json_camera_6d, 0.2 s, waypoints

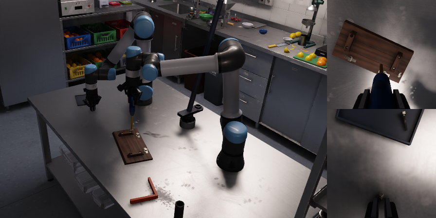R -471 -10 2191, -6 86 50, 77 -28 57, 8. L -170 -48 1793, -7 87 49, -70 -39 60, 32. Camera 1892, 5 -87 -50
{"right": {"position": [-0.471, -0.010, 2.191], "rotation": [-0.632, -0.418, 0.653, 0.773, -0.279, 0.569], "gripper": 0.008}, "left": {"position": [-0.170, -0.048, 1.793], "rotation": [-0.712, 0.307, -0.632, -0.699, -0.393, 0.597], "gripper": 0.032}}

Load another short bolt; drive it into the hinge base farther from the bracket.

{"right": {"position": [-0.471, -0.010, 2.191], "rotation": [-0.623, -0.421, 0.659, 0.779, -0.267, 0.567], "gripper": 0.000}, "left": {"position": [-0.169, -0.050, 1.793], "rotation": [-0.717, 0.304, -0.627, -0.694, -0.393, 0.603], "gripper": 0.023}}
